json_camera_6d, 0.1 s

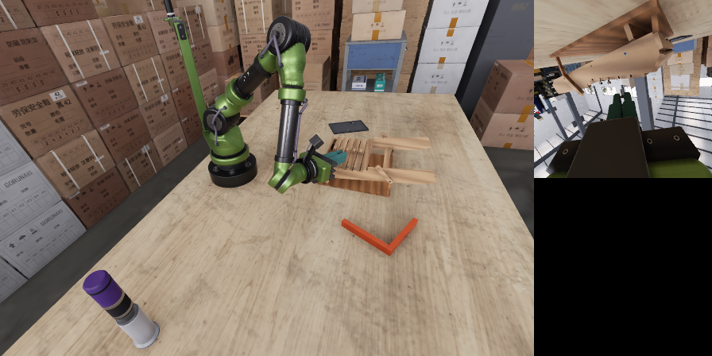R 213 -62 712, 81 -30 51, -59 -46 67, 6. Camera 504, -10 -80 -60
{"arm": {"position": [0.213, -0.062, 0.712], "rotation": [-0.032, 0.839, 0.543, -0.588, -0.455, 0.669], "gripper": 0.006}}

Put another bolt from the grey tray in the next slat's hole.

{"arm": {"position": [0.213, -0.057, 0.715], "rotation": [-0.035, 0.838, 0.544, -0.586, -0.459, 0.668], "gripper": 0.000}}
